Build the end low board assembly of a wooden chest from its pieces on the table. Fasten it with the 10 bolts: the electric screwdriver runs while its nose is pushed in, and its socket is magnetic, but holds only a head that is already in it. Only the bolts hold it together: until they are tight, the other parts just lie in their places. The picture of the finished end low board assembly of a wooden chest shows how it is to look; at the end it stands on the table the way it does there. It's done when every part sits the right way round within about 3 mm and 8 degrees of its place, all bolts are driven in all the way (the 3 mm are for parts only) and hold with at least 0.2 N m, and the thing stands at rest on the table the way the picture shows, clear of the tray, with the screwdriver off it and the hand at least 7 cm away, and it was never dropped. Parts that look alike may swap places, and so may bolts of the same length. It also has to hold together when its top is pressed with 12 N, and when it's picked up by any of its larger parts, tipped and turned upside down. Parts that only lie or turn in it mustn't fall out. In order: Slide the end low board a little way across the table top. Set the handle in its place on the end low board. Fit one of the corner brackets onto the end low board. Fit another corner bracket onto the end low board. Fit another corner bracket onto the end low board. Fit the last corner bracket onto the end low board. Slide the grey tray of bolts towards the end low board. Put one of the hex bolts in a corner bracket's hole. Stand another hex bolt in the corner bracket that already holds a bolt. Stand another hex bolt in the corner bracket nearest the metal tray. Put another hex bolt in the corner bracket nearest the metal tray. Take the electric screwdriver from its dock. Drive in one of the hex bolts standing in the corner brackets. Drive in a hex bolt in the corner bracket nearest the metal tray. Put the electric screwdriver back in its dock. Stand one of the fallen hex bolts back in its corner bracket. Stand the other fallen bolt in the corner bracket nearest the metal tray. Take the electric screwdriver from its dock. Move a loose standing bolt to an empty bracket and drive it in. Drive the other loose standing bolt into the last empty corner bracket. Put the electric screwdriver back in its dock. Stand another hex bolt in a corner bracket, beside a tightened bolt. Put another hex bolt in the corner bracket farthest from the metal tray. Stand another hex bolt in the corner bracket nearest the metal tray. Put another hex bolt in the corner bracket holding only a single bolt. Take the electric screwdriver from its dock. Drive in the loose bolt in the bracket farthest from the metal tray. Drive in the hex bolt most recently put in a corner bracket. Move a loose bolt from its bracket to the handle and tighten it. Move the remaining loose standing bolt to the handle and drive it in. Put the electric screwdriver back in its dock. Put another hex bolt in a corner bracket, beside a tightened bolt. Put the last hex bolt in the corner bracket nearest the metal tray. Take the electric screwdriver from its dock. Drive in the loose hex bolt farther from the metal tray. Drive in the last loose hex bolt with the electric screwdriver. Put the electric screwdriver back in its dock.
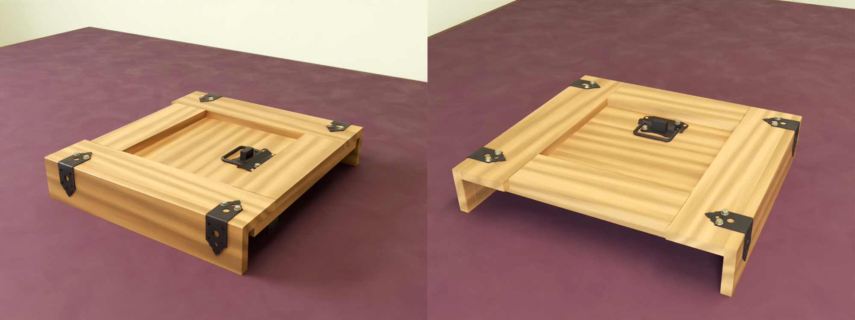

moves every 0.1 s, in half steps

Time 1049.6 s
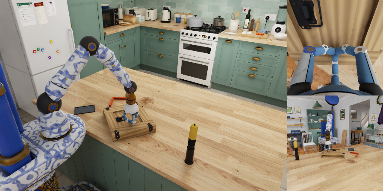C530 R485704519499600500599501484000t500493632i507504632m493504633e435574504

R477482522501496501500
R461482534504492502500
R440488547506484503500
R427496560508478506500
R420502566510476507500
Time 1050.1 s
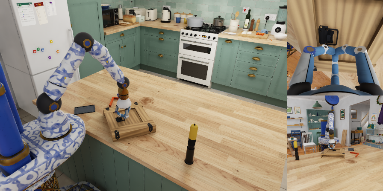C530 R471701532496600504600504497000t500493632i507504632m493504633e428570505

R421502565512476508500
R424500562512476508500
R424498559510476507500
R426498558510478507500
R432498553510480507500
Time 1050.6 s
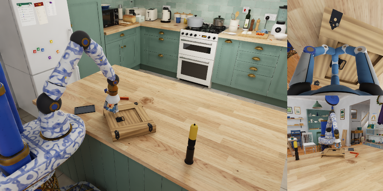C530 R450701549489599512598509519000t500493632i507504632m493504633e424568507

R445498543508484506500
R462498533507488505500
R479498519
R494498505501498501500
hold
